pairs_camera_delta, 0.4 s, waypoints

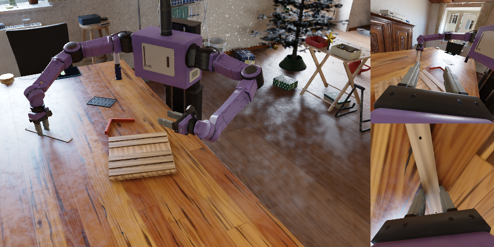R -715 39 1821, 0 86 52, -42 47 -77, 36. L -83 -25 1523, -86 -27 45, 52 -44 73, 59. Base. Camera 987, 0 -86 -52

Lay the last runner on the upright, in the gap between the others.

R: position x=+0 y=-34 z=-22 rotation rx=+0.0 ry=+0.0 rz=+0.1 grip=-10 | L: position x=+0 y=+0 z=+0 | base forward=+0 left=+0 turn_left=+0.0
